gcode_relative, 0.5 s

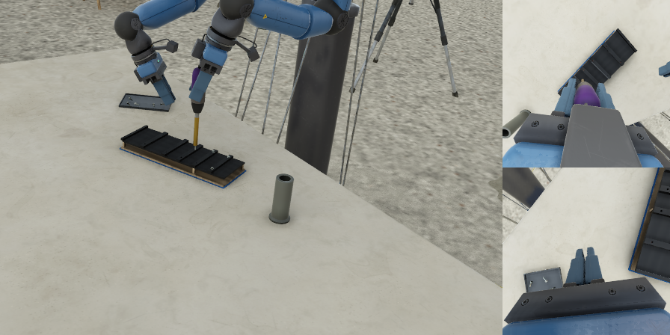R 402 -57 75, -38 34 -86, 66 75 0, 7. L 481 193 204, 29 -18 -94, -55 -83 -1, 38. Base. Camera 1222 1280 735, -57 -67 -48, -79 61 9

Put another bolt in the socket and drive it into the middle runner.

T1 G91 G1 X7.4 Y-49.7 Z-4.5 A-11.1 B-13.6 C36.3 S16.5
T2 G91 G1 X11.5 Y20.4 Z-8.6 A-0.3 B0.1 C0.5 S27.6
